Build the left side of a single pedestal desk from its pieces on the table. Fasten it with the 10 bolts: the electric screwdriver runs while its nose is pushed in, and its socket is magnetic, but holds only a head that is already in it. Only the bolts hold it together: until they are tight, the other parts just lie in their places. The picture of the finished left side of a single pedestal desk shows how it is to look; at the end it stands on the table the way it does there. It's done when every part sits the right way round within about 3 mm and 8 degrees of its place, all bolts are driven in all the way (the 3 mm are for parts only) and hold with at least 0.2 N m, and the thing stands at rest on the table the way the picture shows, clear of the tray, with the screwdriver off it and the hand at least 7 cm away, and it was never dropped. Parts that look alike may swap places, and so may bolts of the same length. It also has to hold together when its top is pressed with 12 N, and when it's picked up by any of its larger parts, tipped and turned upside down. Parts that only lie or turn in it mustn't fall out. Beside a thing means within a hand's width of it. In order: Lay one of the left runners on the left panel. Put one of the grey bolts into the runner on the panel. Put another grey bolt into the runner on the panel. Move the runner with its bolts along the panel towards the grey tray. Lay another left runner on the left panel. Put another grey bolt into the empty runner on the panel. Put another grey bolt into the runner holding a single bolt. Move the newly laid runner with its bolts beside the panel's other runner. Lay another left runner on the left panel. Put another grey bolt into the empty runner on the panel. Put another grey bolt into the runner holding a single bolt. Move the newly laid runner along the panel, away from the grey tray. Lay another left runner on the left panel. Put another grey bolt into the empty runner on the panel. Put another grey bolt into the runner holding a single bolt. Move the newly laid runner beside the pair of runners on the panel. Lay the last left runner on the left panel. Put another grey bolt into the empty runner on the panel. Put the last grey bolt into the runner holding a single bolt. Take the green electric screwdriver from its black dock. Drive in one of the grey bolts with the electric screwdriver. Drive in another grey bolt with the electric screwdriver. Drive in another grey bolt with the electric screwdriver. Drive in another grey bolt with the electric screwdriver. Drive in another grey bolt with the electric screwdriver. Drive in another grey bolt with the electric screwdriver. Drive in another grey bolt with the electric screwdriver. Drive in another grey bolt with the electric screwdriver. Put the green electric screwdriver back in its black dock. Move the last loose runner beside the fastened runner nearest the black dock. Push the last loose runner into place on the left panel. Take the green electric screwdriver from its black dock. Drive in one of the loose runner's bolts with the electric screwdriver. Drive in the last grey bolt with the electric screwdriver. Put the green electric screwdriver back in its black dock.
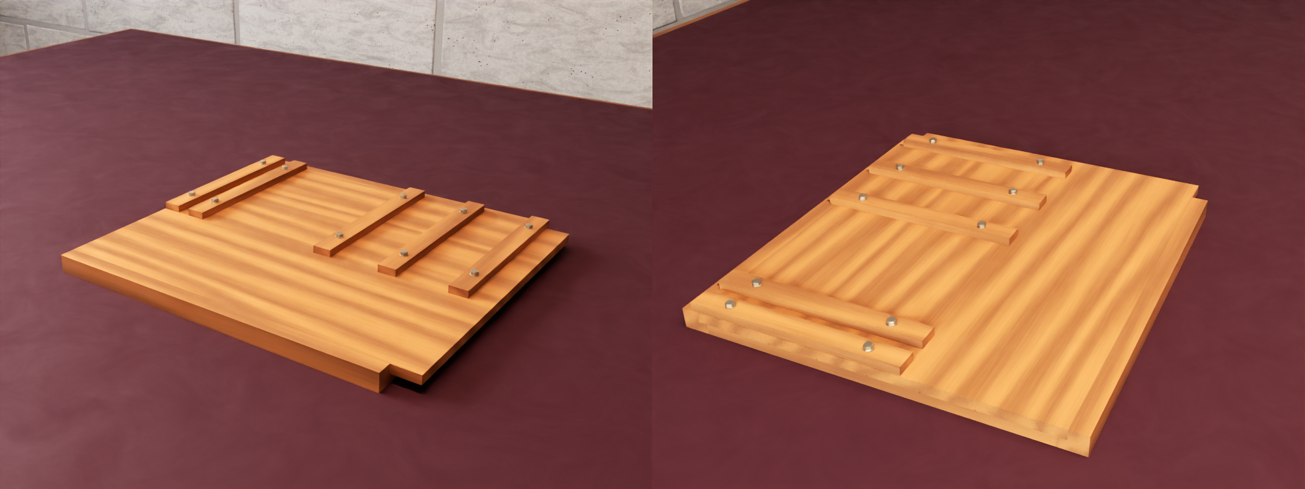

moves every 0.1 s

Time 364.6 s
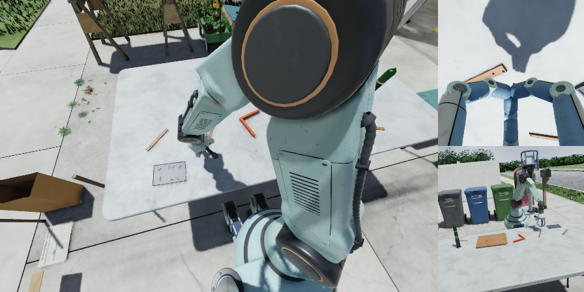C562 R479651327504596527404511474000t500492632i507504633m493504632e516520281 E486562

R531500510499508499500
R531500510499508499500
R531500510499508500500
R531500510499508500500
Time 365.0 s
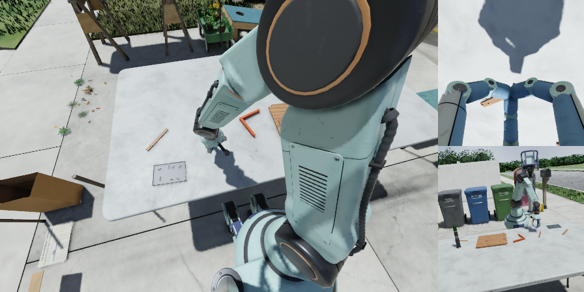C562 R493651331507597525402511486000t500492632i507504633m493504632e522518282 E486562

R532499510499508499500
R531499510499508499500m503497498
R531499510499508500500
R532499510499508500500
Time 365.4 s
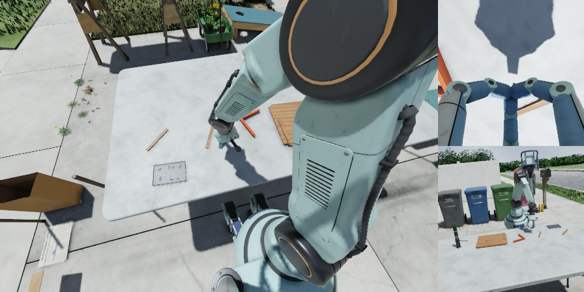C562 R507651336510597522401510498000t500492632i507504633m493503632e528517283 E486562

R531499510500508499500t500503499
R531500510500508499500
R531500510500508499500
R531499511500508499500m504498497
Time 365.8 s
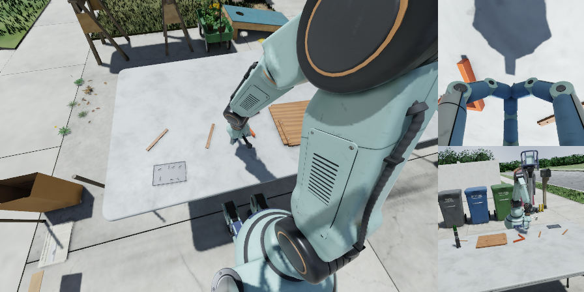C562 R521651340513597520401511510000t500492632i507504633m493503632e532517285 E486562

R530499511499508499500
R531499510499508499500
R531499510500508499500
R531499510500508499500
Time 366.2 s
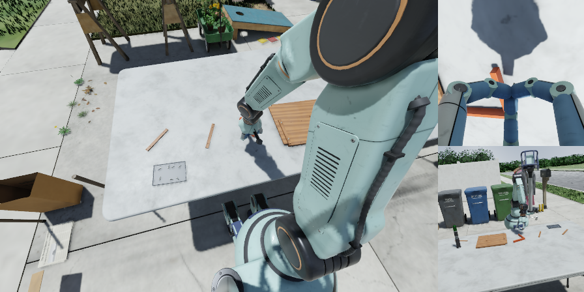C562 R535650344516597518403512522000t500492632i507504633m493504632e536517287 E486562

R531499510500508499500
R531499511500508499500
R531499510500508499500
R531499510500508498500
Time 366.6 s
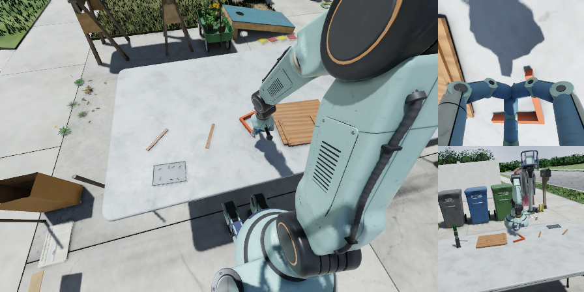C562 R549650349519597515407513534000t500492632i507504633m493504632e541518289 E486562

R531499510500508498500i495497496
R531500510500508499500
R531500510501507499500
R532499510501508498500
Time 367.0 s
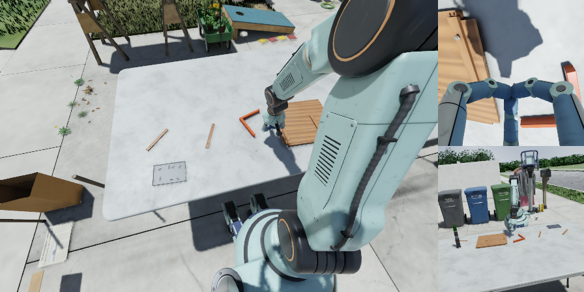C562 R563650353522597513412514544000t500493632i507504633m493504632e545520293 E486562

R531499510500508498500
R530500510500508499500
R531500510501508499500
R531499510501508498500
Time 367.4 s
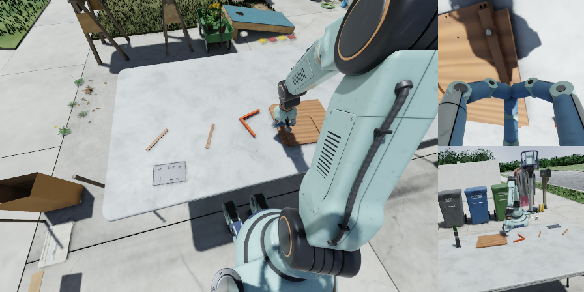C562 R577650358525596511418515555000t500493632i507504633m493504632e550523296 E486562

R531498510500508498500
R531498511501508498500
R531499510501507498500
R532500509501507498500
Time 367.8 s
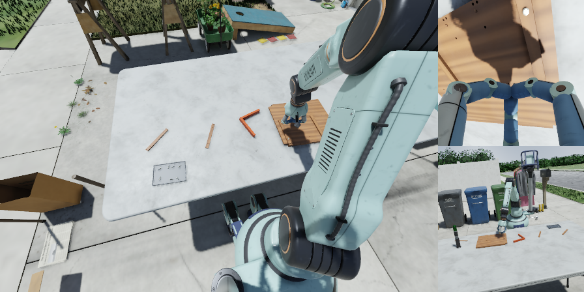C562 R591649362528596508425517564000t500493632i507504633m493504632e555526300 E486562

R532500509501508498500
R532499510501508498500
R532499511501508498500
R531499511501508498500
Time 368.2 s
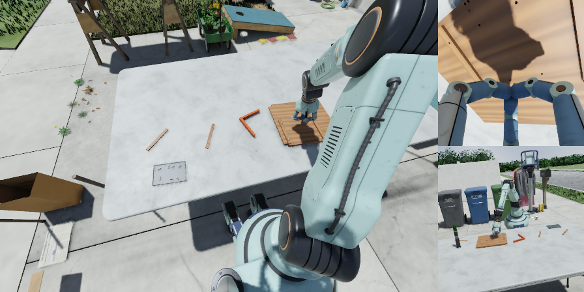C562 R605649367531595505434517573000t500493632i507504633m493504632e561530304 E486562

R531499510501508498500
R530500510501507498500
R529501510501507498500m503498498
R526503508501506498500
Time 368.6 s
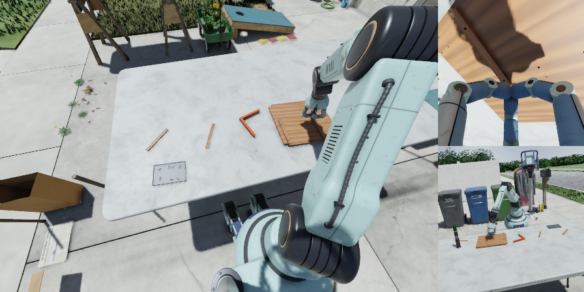C562 R618649371534594503443518580000t500493632i507504633m493504632e567535308 E486562

R521504506501505499500m504498497
R516505505501504499500
R511507504501503499500
R507506502
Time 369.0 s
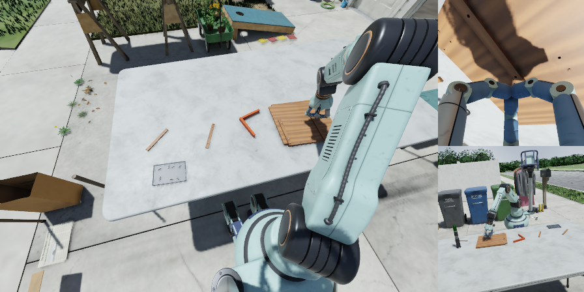C562 R625652373535594502448518584000t500493632i507504633m493504632e571540310 E486562

R503505500
R501504500
Ri495497495
hold
